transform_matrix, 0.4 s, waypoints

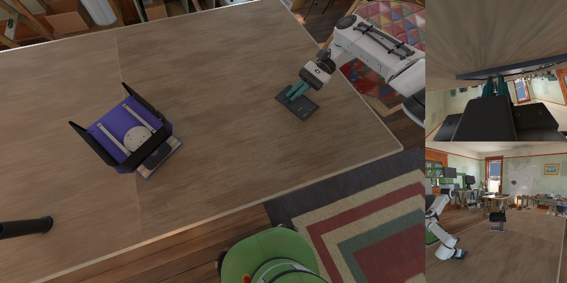R 750 -243 21, -22 79 -57, -96 -26 0, 11. Base. Head -20 68. Camera 495 176 512, 34 -13 -93, -34 -94 0
matrix: 0.150 -0.965 -0.217 0.750 -0.550 -0.264 0.793 -0.243 -0.822 0.000 -0.570 0.021; gripper: 0.011
base: 0.000 0.000 0.000
head: -0.350 1.195

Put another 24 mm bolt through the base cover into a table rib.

matrix: 0.157 -0.965 -0.212 0.750 -0.552 -0.264 0.791 -0.243 -0.819 -0.007 -0.574 0.021; gripper: 0.000
head: -0.352 1.194
